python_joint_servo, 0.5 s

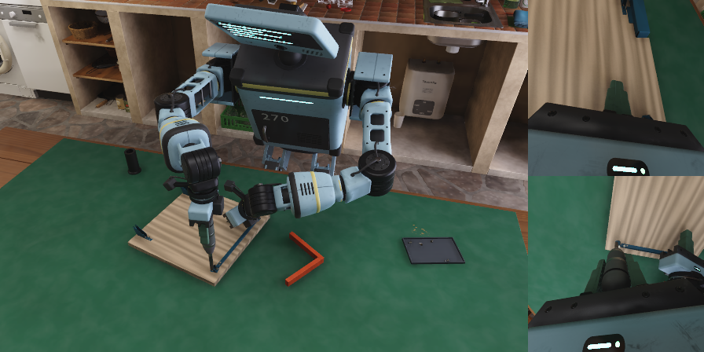R joints 126 8 -88 50 -90 96 -57, 653 -86 157, 1 -3 -100, -98 -18 0, 34. L joints 108 13 -92 81 -65 59 -64, 461 -97 29, -33 -58 -74, -86 50 0, 0. Torso joints 339. Base. Camera 1317 261 889, -76 -23 -60, -27 96 -1
right.servo_j([2.201, 0.132, -1.534, 0.878, -1.569, 1.671, -1.000])
right.gripper.move(0.034)
left.servo_j([1.881, 0.226, -1.612, 1.416, -1.140, 1.027, -1.114])
left.gripper.move(0.000)
torso.move(0.339)
base.move(0.000, 0.000, 0.000)

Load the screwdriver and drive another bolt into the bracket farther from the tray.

right.servo_j([2.200, 0.138, -1.534, 0.890, -1.568, 1.669, -0.995])
right.gripper.move(0.025)
left.servo_j([1.877, 0.222, -1.616, 1.411, -1.146, 1.023, -1.115])
